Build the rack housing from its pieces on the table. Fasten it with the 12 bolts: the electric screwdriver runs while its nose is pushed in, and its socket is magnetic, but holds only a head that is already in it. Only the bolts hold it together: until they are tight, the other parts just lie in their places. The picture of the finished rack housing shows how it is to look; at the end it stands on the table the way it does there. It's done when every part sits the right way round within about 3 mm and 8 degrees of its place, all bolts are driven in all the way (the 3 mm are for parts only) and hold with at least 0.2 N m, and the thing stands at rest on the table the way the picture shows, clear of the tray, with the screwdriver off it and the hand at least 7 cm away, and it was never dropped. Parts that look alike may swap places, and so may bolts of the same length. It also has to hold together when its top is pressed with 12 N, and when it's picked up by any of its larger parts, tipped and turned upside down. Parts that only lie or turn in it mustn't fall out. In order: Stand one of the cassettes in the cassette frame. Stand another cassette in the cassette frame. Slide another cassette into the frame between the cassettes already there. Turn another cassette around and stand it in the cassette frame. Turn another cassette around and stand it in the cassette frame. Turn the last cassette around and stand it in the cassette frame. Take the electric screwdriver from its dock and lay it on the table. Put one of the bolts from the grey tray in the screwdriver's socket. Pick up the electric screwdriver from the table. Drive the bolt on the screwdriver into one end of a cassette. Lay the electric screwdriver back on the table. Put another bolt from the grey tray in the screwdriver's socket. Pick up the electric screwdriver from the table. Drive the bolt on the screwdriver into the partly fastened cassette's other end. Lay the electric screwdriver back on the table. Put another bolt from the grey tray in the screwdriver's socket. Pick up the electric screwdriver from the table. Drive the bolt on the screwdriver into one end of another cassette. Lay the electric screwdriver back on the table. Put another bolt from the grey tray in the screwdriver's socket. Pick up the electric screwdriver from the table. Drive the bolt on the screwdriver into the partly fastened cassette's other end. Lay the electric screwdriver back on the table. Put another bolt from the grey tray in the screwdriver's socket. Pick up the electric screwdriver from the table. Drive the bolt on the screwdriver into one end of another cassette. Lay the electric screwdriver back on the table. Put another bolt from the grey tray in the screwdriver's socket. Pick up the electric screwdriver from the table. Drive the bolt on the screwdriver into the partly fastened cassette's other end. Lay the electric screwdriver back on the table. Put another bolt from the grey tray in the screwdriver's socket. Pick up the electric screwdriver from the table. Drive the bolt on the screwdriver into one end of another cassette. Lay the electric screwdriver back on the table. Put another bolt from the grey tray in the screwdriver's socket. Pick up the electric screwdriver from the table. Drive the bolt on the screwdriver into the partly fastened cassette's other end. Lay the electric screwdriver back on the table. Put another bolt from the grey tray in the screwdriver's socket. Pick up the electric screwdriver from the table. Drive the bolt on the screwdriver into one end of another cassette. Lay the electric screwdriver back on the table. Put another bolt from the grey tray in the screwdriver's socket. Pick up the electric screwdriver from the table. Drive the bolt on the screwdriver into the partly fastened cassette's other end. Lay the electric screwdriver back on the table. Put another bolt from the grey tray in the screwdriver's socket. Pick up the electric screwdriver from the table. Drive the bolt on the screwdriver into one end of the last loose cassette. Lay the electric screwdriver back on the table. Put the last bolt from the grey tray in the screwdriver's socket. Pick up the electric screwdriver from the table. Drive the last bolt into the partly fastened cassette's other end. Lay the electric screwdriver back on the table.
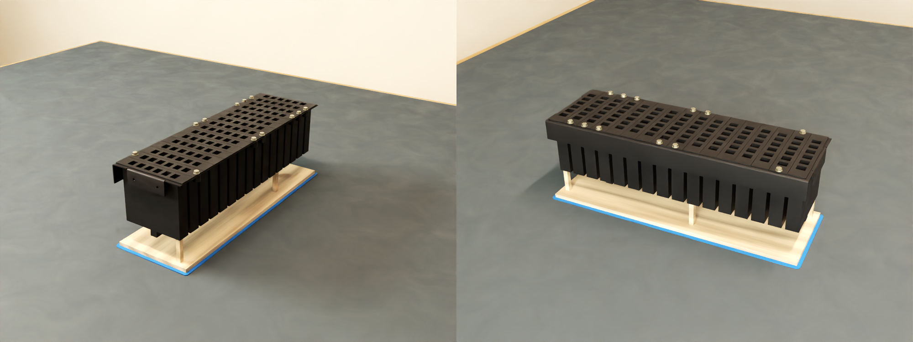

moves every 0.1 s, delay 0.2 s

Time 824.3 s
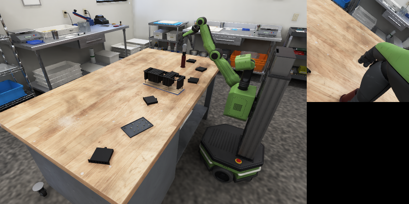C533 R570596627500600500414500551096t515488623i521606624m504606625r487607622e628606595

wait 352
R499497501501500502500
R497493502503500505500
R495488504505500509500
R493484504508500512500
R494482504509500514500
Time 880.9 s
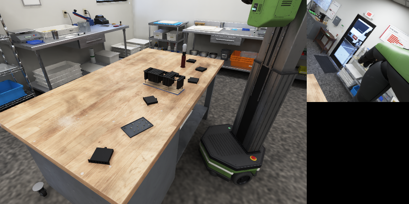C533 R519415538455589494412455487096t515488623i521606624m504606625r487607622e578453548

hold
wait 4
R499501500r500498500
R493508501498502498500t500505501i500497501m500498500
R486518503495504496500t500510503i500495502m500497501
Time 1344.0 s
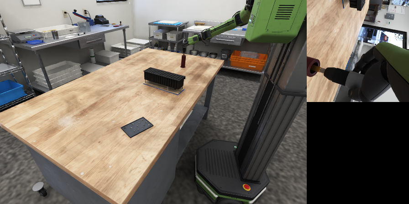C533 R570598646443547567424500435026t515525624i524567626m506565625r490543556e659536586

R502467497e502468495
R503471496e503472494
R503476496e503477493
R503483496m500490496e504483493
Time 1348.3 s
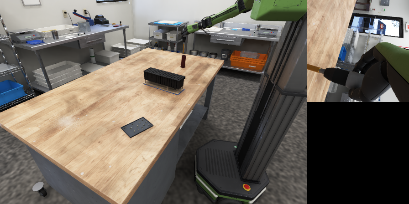C533 R568576648451552570416491447026t515525624i524567626m506566625r490543556e658516585

R488490506487516506500i498483494
R490491504487515507500
R491491504489513506500
R493492503491511506500
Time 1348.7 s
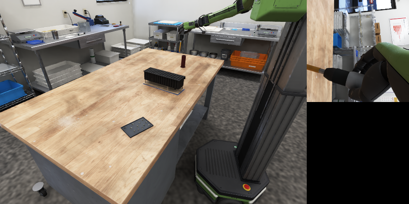C533 R563573651462563568408475472026t515525624i524567625m506566625r490543556e656517586

R495493502493508504500i497484495
R496495501496505503500
R498497500498503502500
Rt504528490
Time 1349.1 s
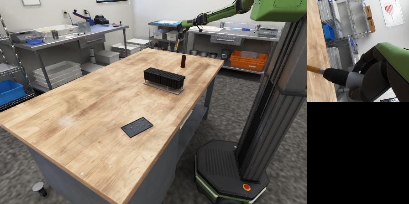C533 R560570652467568565407465489026t514525624i524567625m506566625r490543556e655518586

hold
hold
hold
R499498499 B500500502
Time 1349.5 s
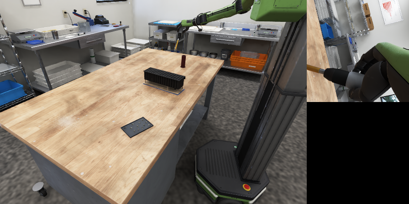C533 R560570652467569565407464491026t514525624i524567625m506566625r490543556e654518586

R496498496501499501500 B500500510
R490497490501498501500 B500500520
R484497482502497502500 B500500531
R481497478502497502500 B500500541
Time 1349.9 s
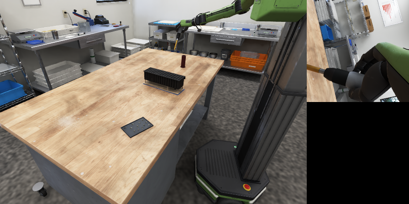C533 R556570650465568564408463488026t515525624i524567625m506566625r490543556e653518586

R481497476502497503500 B500500551
R483497477502497503500 B500500559
R486498479501498503500 B500500565
R488498481501498503500 B500500570
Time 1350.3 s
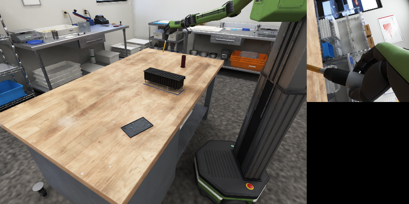C533 R525569626452565559413461472026t515525624i524567625m506566625r490543556e638523584

R491499483501498503500 B500500575
R493499485 B500500578
R495500488500499502500t504528491 B500500580
R497499491 B500500581
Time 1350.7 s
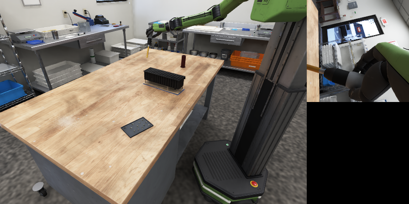C533 R489569588436562546424458451026t515525624i524567625m506566625r490543556e612528576

R499499495 B500500579
R501498499i498483494 B500500576
R502498504 B500500572
R502498509500500499500m500491497 B500500567
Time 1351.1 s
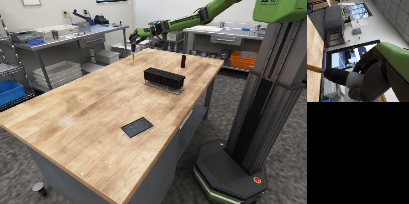C533 R464569544426561529438457434026t515525624i524567625m506566625r490543556e586531562

R502499514500501498500 B500500560
R501498517501502498500 B500500551
R501499521501502497500 B500500542
R500499524500502497500 B500500533
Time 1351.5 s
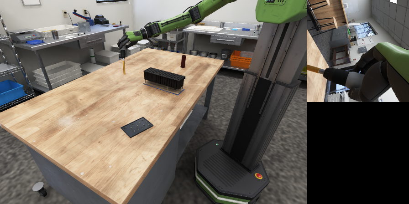C533 R451569511424563515451458424026t515525624i524567625m507566625r490543556e567529550

R498499526500502497500 B500500523
R497500528501503497500 B500500512
R497501528501503497500
R498501526501503497500
